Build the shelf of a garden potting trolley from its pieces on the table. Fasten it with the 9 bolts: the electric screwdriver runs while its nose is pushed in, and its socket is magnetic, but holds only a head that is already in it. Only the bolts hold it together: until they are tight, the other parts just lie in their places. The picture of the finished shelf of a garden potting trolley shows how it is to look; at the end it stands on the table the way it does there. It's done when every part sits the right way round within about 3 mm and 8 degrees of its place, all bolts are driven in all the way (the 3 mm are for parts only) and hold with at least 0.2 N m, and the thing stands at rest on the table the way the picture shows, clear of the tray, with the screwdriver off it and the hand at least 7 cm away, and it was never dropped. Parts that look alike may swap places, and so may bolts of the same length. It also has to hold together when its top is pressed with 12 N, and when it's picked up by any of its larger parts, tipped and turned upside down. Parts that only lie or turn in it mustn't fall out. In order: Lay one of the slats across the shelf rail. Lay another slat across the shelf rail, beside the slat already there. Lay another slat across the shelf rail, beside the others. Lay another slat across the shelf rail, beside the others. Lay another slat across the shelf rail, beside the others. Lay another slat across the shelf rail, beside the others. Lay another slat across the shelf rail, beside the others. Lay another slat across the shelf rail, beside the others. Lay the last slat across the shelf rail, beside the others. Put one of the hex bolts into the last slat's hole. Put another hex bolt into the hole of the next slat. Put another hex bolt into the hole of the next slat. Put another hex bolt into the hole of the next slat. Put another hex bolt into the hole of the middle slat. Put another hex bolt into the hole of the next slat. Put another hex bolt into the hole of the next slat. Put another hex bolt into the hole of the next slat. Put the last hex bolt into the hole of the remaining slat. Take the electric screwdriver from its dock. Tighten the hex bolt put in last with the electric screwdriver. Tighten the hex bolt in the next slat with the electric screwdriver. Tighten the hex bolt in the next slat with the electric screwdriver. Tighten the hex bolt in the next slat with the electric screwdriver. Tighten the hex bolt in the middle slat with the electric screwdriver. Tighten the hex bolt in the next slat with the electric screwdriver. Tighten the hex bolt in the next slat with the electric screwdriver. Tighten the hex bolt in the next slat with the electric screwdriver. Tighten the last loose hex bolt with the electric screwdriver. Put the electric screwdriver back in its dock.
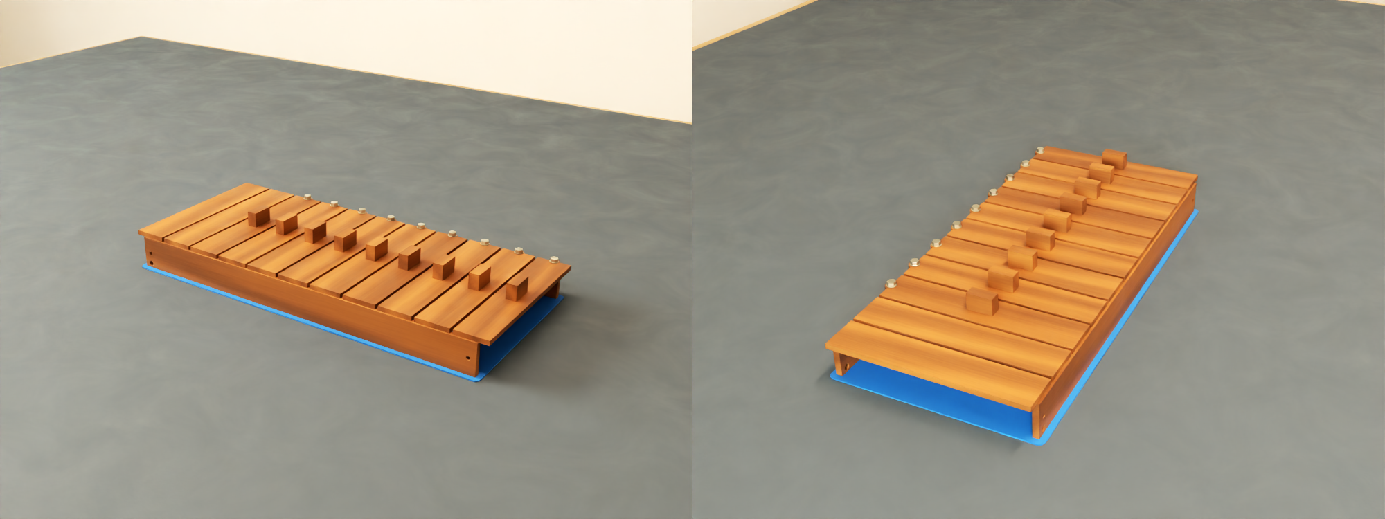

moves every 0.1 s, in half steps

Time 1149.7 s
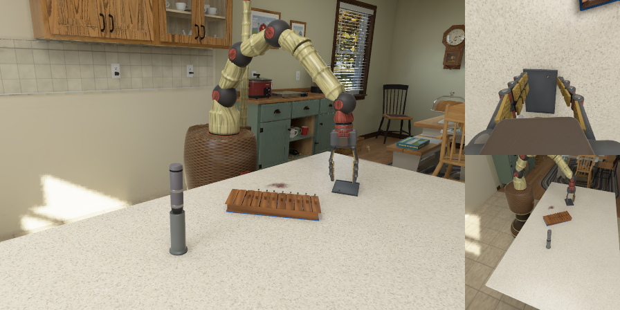C516 R613606547509600495407510535065e548470609

R527534508500508496500
R513524502500506496500
R500512500
R496504500
R496502502
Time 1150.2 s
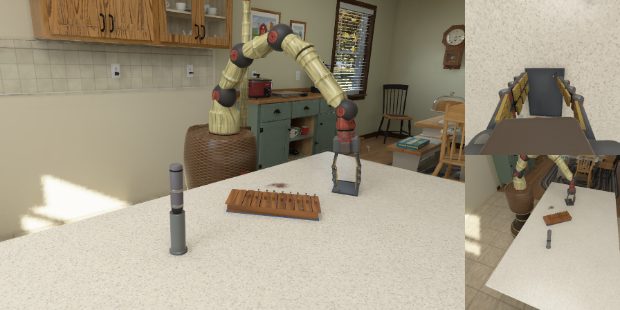C516 R616611548510599495408511538065e552474608

R498502501
R500502500
hold
R498498501
hold
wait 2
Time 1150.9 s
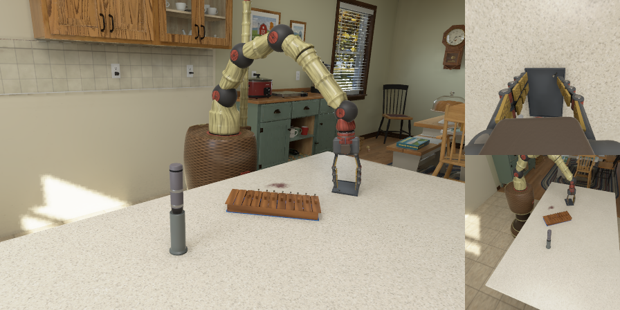C516 R616612548510599495408511538065e552475607

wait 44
R497496499500502500500
R496498497500506500500
R494500494500510500500
R493500492500512500500
R493500492500512500500
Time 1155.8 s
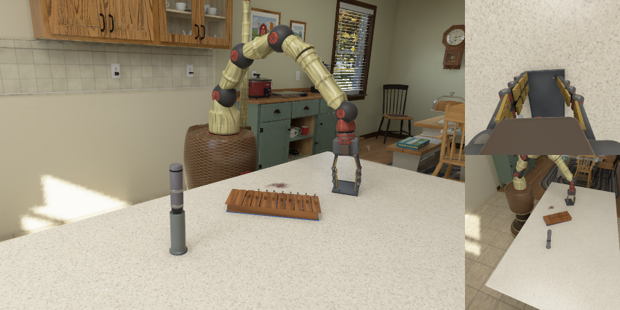C516 R616612546510599494411511545065e552475607

R494502494500512500500
R496504497500512500500
R497506499500512500500
R498506501500512500500
R499502498
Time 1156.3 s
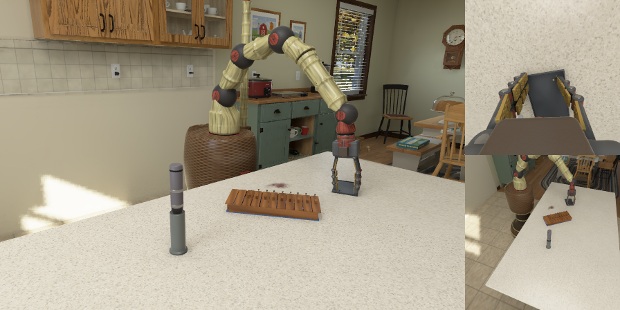C516 R616614546509599494416511554065e553477606

R503498496
R503496496
R504496498
R502494499
R500490500
